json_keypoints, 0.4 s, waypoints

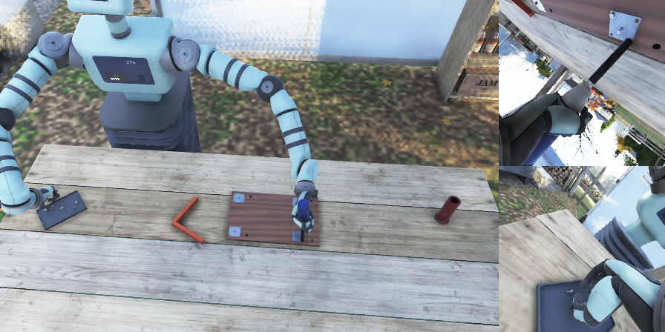R 500 -220 780, 0 0 -100, -99 15 0, 5, tips 15 27 90, 15 52 92, 5 36 62. L 612 663 909, 82 58 -2, -57 81 16, 0, tips 31 -55 85, 16 -30 60, 5 -28 60. Base. Camera 1201 517 1905, -63 -5 -77, -7 100 0
{"right": {"points": [500.1, -220.7, 900.4, 512.5, -222.0, 780.4, 488.2, -218.3, 780.4], "thumb": [14.8, 27.0, 90.4], "index": [14.8, 52.0, 91.6], "middle": [5.4, 36.5, 62.2]}, "left": {"points": [514.4, 594.0, 912.0, 606.6, 671.4, 911.0, 618.0, 655.3, 907.7], "thumb": [30.6, -54.9, 85.5], "index": [16.3, -29.5, 60.0], "middle": [4.6, -28.3, 59.6]}, "base": [0.0, 0.0, 0.000]}

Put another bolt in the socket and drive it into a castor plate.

{"right": {"points": [500.7, -219.9, 900.6, 512.5, -220.9, 780.5, 488.8, -217.3, 780.6], "thumb": [14.8, 27.5, 90.4], "index": [14.9, 52.0, 91.8], "middle": [5.2, 35.7, 61.0]}, "left": {"points": [505.0, 562.7, 892.5, 596.6, 636.1, 919.4, 608.3, 621.2, 912.9], "thumb": [28.5, -61.9, 80.6], "index": [18.1, -36.6, 43.0], "middle": [5.0, -37.3, 47.6]}, "base": [0.0, -0.3, 0.000]}
